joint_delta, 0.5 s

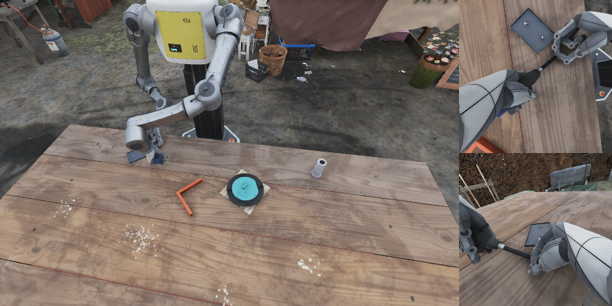R joints -6 19 -51 109 -46 -73 136, 481 -127 7, 61 35 -71, 49 -87 -2, 0, tips 19 45 123, 21 56 124, 7 49 67, -11 47 60. L joints 67 9 -74 64 78 -94 4, 562 -9 56, -46 64 -61, -18 61 77, 0, tips 24 -80 122, 25 -83 102, 5 -53 85, -13 -42 79. Torso joints 762. Base. Camera 1152 409 870, -62 -12 -78, -16 99 -2

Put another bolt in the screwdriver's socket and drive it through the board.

R502499500500501500499500t501510495i501491495r500500500 L510497492507491492500500t504484487i500506498m500501496r500499494 B500500500
